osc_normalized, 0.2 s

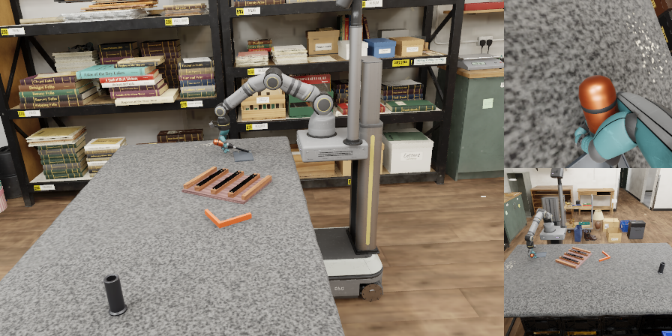R 546 -54 31, -28 49 -82, 33 -76 -57, 0, tips 13 33 102, 17 40 104, 3 36 101. Base. Camera 360 2041 743, 3 -93 -36, -100 -1 -6

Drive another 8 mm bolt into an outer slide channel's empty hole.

[0.020, -0.015, -0.011, -0.126, -0.016, -0.064, 1.00, 0.000, 0.000, 0.000, 0.000, 0.000, 0.000, 0.000, 0.000, 0.000, 0.000, 0.000, 0.000]
